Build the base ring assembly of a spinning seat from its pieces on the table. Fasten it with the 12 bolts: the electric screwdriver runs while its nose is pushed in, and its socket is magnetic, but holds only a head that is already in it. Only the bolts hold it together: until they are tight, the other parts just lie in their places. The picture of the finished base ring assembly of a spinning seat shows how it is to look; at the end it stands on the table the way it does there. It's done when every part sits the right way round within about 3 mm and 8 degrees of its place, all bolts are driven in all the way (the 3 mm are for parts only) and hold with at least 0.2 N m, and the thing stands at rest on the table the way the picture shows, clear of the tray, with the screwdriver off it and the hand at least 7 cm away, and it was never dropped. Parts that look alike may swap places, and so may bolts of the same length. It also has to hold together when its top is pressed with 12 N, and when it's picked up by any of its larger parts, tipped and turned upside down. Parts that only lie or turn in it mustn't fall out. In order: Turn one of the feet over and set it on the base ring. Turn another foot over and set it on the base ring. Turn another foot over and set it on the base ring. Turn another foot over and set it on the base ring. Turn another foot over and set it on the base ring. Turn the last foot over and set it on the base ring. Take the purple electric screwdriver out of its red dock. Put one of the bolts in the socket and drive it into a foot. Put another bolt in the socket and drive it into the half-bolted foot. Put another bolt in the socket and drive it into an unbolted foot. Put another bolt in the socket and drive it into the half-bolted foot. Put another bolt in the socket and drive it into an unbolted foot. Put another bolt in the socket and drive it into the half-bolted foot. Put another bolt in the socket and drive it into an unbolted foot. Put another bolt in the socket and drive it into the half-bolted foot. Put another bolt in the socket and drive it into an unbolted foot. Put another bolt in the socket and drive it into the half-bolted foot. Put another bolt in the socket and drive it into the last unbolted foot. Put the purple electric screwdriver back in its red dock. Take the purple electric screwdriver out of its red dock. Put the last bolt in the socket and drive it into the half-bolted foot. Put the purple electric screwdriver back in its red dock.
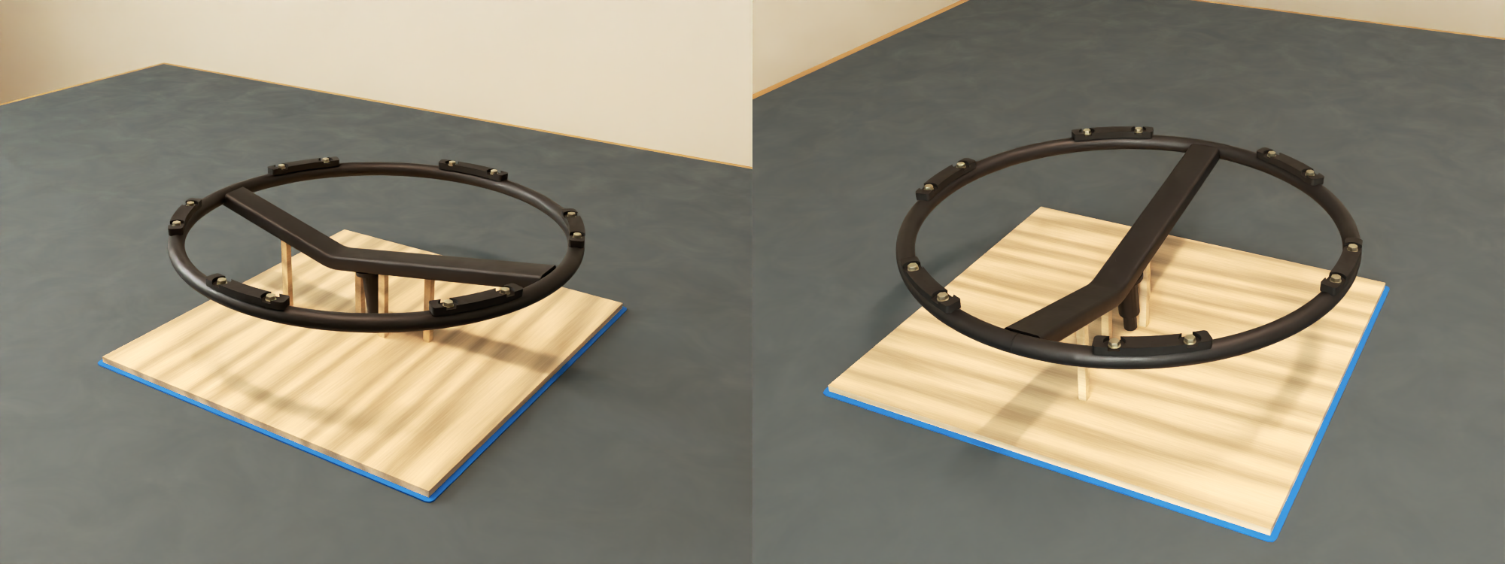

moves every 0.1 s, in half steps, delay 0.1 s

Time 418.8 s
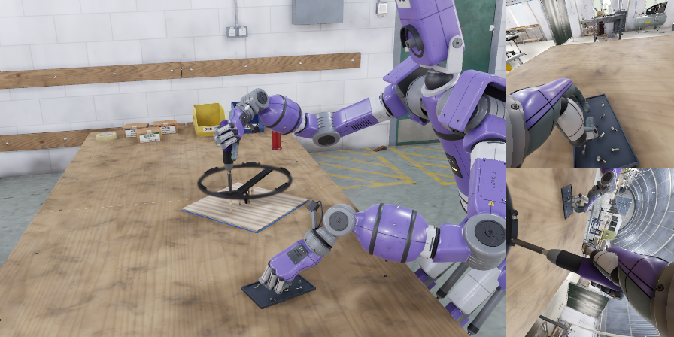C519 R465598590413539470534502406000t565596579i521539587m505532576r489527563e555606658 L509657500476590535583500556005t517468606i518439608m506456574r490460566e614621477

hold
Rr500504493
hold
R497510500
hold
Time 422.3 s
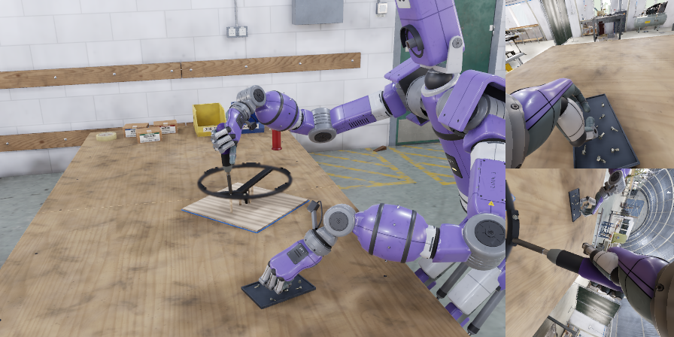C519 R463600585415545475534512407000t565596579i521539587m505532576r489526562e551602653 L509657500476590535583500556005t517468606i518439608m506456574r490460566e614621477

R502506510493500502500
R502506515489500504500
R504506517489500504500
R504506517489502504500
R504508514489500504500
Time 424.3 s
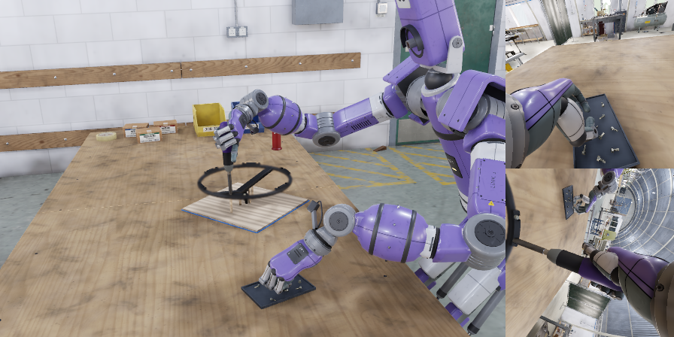C519 R465599590413539470534502406000t565596579i521539586m505532576r489526562e555607657 L509657500476590535583500556005t517468606i518439608m506456574r490460566e614621477

hold
hold
hold
hold
R498512499
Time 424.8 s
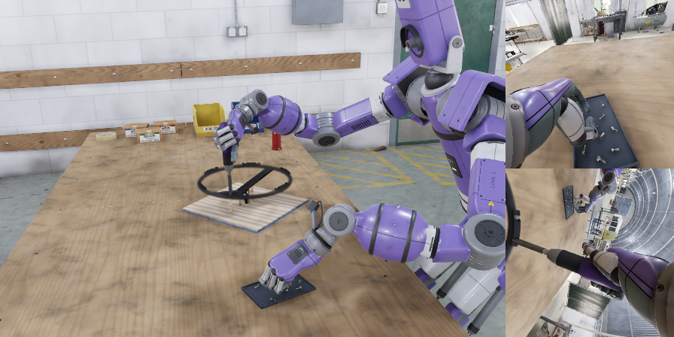C519 R465599590413539470534502406000t565596579i521539586m505532576r489526562e555607657 L509657500476590535583500556005t517468606i518439608m506456574r490460566e614621477

hold
hold
R500510500
hold
R499512502
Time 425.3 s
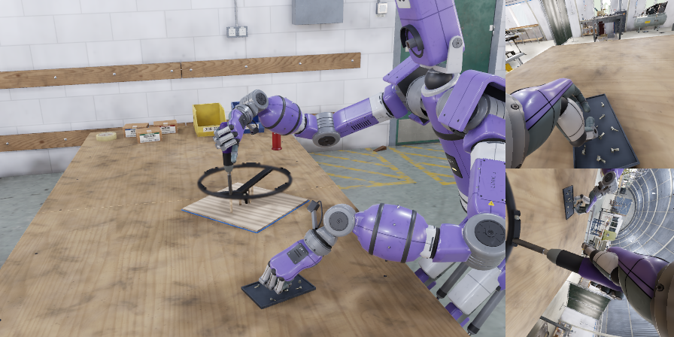C519 R465599589413539469534502406000t565596579i521540587m504533576r489527562e555607657 L509657500476590535583500556005t517468606i518439608m506456574r490460566e614621477

R499512502
hold
Rr500504493
hold
hold
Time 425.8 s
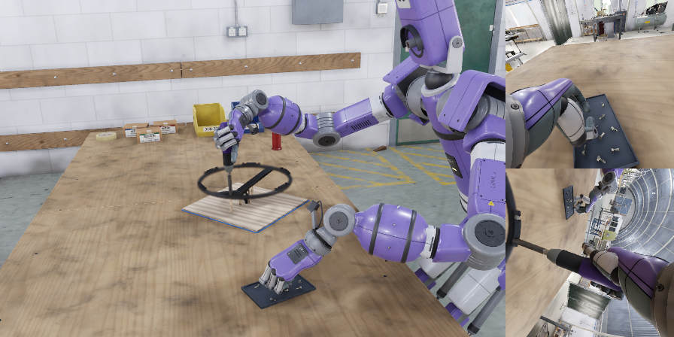C519 R465599590413539470534502406000t565596579i521540586m504532576r489526562e555607657 L509657500476590535583500556005t517468606i518439608m506456574r490460566e614621477

hold
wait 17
R500508500 L495504506
R502506501 L488508514
R500502503 L483512522498502499500
R500500500 L483516528
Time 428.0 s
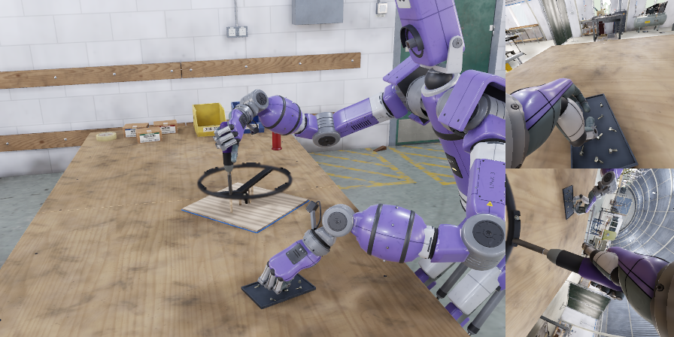C519 R465599590413539470534502406000t565596579i521540587m504532576r489526562e555607658 L507658502476590535583500556005t517468606i518439608m506456574r490460566e611622479

R500494500 L489518522
R500486500 L494518510
R499470502 L497512503
R500456503 L500506500
R502458501
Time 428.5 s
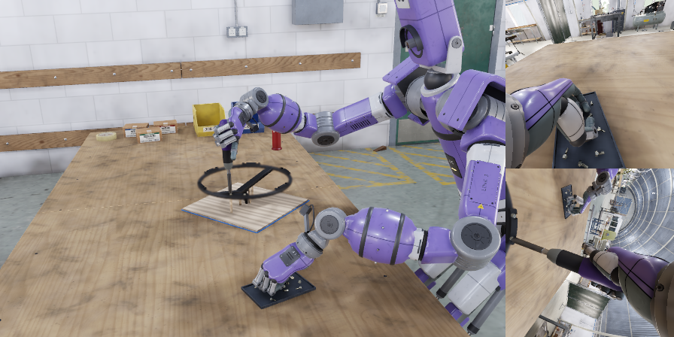C519 R464595590413538470534502406000t565596579i521540586m505532576r489526562e554604657 L505662506477591535583500556005t517468606i518439608m506456574r490460566e610624481

R501466498
R501480498
R500492500
hold
R500498500
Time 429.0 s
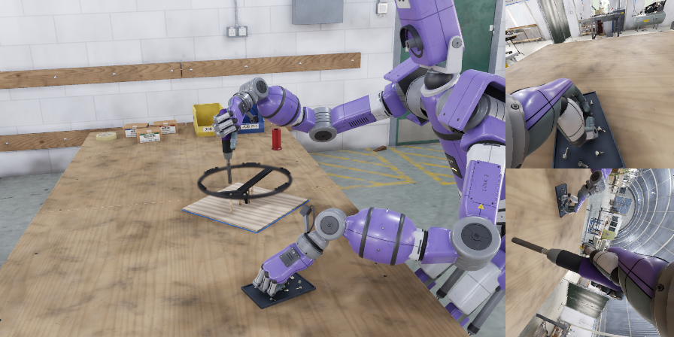C519 R464589590413538470534502406000t565596579i521540586m505532576r489526562e553602657 L505662506477591535583500556005t517468606i518439608m506456574r490460566e610624481

hold
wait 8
L501502498
L500502497
L500504497
hold
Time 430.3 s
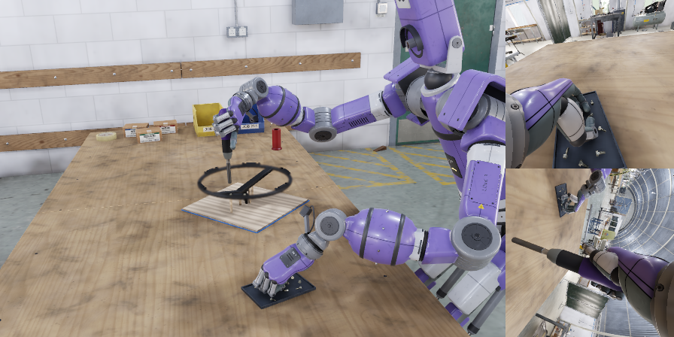C519 R464589590413538470534502406000t565596579i521540586m505532576r489526562e553602657 L505663505477591535583500556005t518468606i518439608m506456574r490460566e610624481

L500500500
Lt500499500
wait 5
L502500501t500501500
L502502501
hold
Lt500499500i500501500
L501504498t500496500i501505500
hold
Lt499496500i500505500
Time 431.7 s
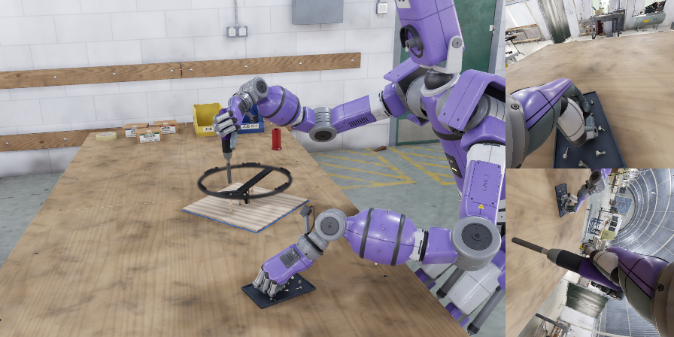C519 R464589590413538470534502406000t565596579i521540586m505532576r489526562e553602657 L505663505476591535583500556001t518465606i519442608m506456574r490460566e610624481

L500502500i500504500
Li500504500
Lt500498500i501504500
Le503518518
Lt500497500
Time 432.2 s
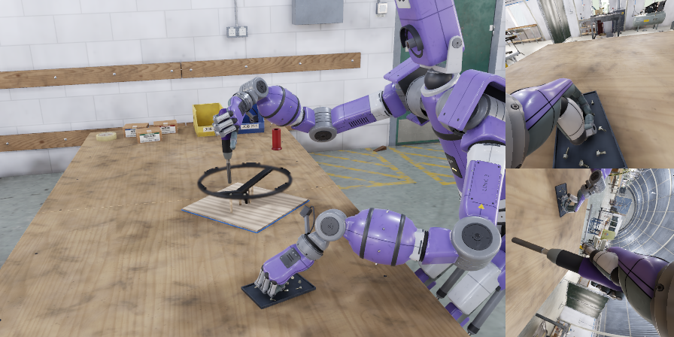C519 R464589590413538470534502406000t565596579i521540586m505532576r489526562e553602657 L505663505477591535583500556000t518462606i519448608m506456574r490460566e610626483

Lt500501500
Lt500497498i500505497m500500499r500500498
Lt501492495i502509494m500500497r500500497
Lt501488494i502511493
Lm500500497r500500497
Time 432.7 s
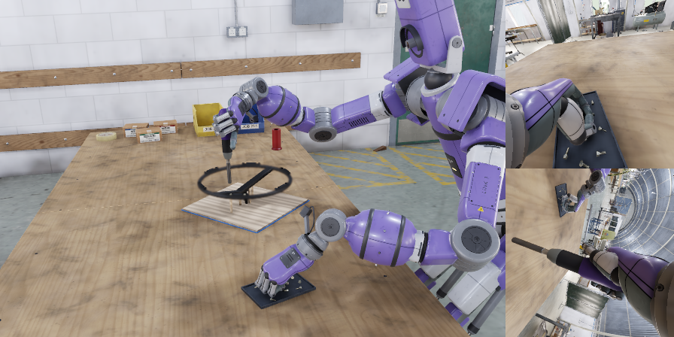C519 R464589590413538470534502406000t565596579i521540586m505532576r489526562e553602657 L505663505477591535583500556000t518461606i519449607m506456572r490460564e610627484

Lm500500497r500500497
Lt501488493i502511492m500500497
Lm500500497r500499497
Lm500500497
Lm500500497r500499497
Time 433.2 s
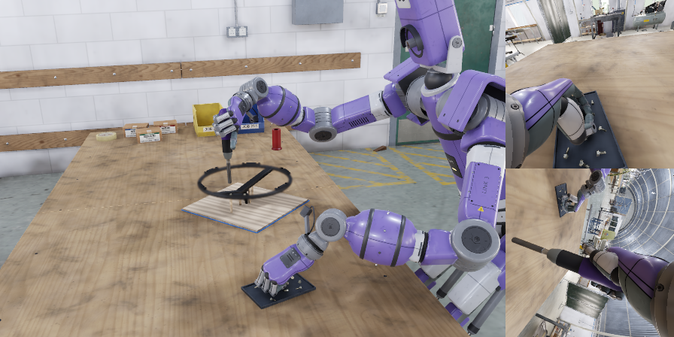C519 R465589590413538470534502406000t565596579i521540586m505532576r489526562e553602657 L505663505477591535583500556000t518461606i520449608m506456568r490459560e610627484

Lm500500497r500499497
L500496500m500500497
L500492500m500499498r500499498
L498486499
L500484497m500499499
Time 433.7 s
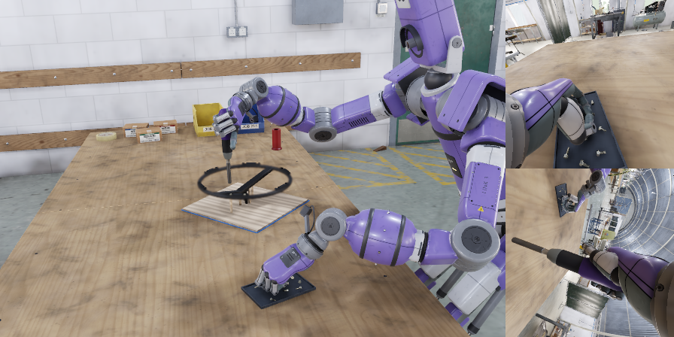C519 R464589590413538470534502406000t565596579i521540586m505532576r489526562e553602657 L505662505477591535583500556000t518461606i520449608m506455563r490457556e610626483

L500484497
L500488500
hold
hold
hold
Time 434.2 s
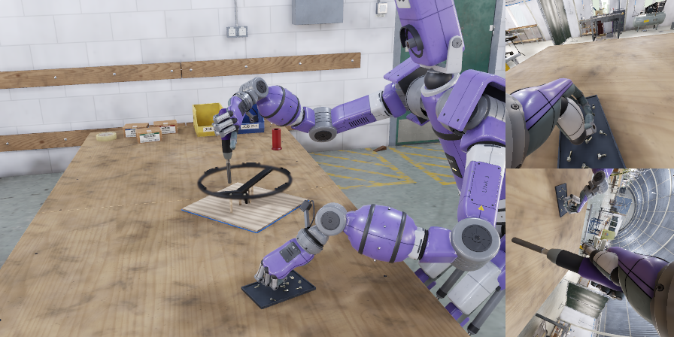C519 R464589590413538470534502406000t565596579i521540586m505532576r489526562e553602657 L505659505477591535583500556000t518461606i520449608m506455562r490457556e610626483

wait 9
L500498500
R504496493500500497500 L501490498
R506492481500500494500 L504476498
R511486454499500489500 L507456504514500505500
R517482427498500485500 L514442512532498512500
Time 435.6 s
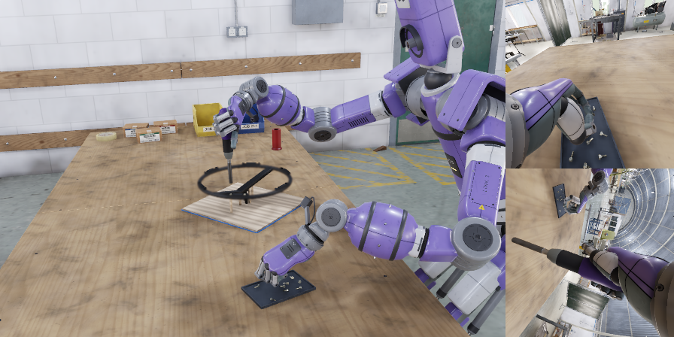C519 R465588586414541470534500406000t565596579i521540586m505532576r489526562e552601655 L506654505476589538583499556000t518461606i520449608m506455562r490457556e610625481

R522478402496500480500 L518438519548496521500
R523478395497500479500 L521442524560494526500
R524478394497500479500 L523444528564492527500
R527478393496500478500 L523442531567490527500
R530478396496500478500 L521444534565486526500
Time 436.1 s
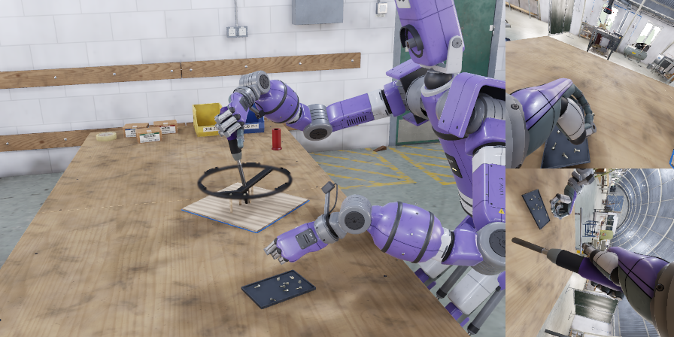C519 R471584562421553468533492406000t565596579i521540586m505532576r489526562e546596642 L510639512458559570581489557000t518461606i520449608m506455562r490457556e621627480

R531474395496500478500 L521444537565484526500
R530474393496500478500 L522446538565480526500
R526474395494500479500 L524450537563478526500
R525478399496500480500 L520462531551482521500
R524482404496500480500 L514472523538486515500
